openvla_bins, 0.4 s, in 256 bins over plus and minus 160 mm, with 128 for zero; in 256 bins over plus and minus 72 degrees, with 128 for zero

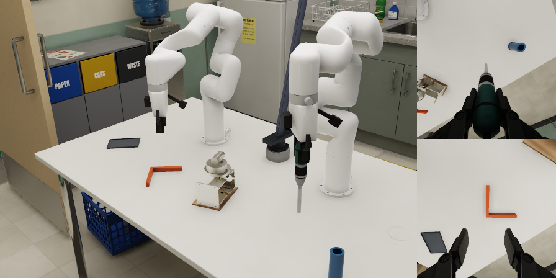R -189 -57 1910, 4 91 42, -3 42 -91, 60. L 259 34 1330, 5 91 42, 12 41 -90, 33. Camera 953, -5 -91 -42

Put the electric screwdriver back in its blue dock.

128 128 128 128 128 128 173 164 156 71 127 106 118 0
